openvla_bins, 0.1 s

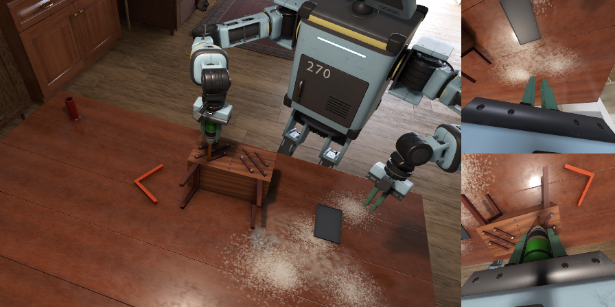R -65 -66 1067, -10 67 73, -95 -28 13, 37. L 418 154 968, -34 80 50, 68 58 -46, 12. Base. Camera 1019, 9 -68 -73

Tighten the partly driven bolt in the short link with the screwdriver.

128 126 126 128 128 128 0 128 128 128 128 128 128 28 128 128 128
